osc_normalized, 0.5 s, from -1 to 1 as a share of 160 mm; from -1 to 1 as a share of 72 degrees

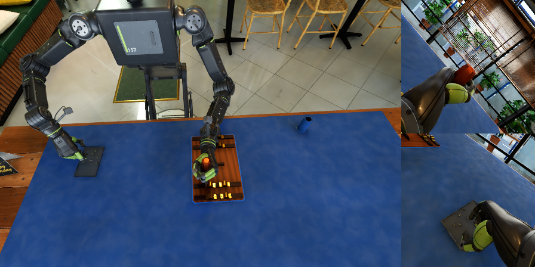R 430 -294 37, -19 19 -96, 91 41 -9, 21, tips 17 21 107, 17 70 108, 6 44 74, -10 40 66, -21 39 60. L 642 190 203, 68 -73 5, -72 -68 -12, 0, tips 35 -64 102, 20 -37 68, 6 -36 68, -9 -32 64, -22 -30 62. Base. Camera 860 225 824, -53 0 -85, 4 100 -2

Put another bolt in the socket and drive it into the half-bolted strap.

[0.142, 0.043, -0.095, 0.026, -0.053, -0.005, 0.91, 0.004, 0.042, -0.001, 0.008, -0.040, 0.000, 0.000, 0.000, 0.000, 0.000, 0.000, 0.000, 0.000, 0.000, 0.000, 0.000, 0.000, 0.000, 0.000, 0.000, 0.000, 1.00, 0.000, 0.000, 0.000, 0.000, 0.000, 0.000, -0.006, -0.004, 0.004, 0.000, 0.000, 0.000, -0.001, -0.003, -0.006, 0.000, 0.000, 0.000]
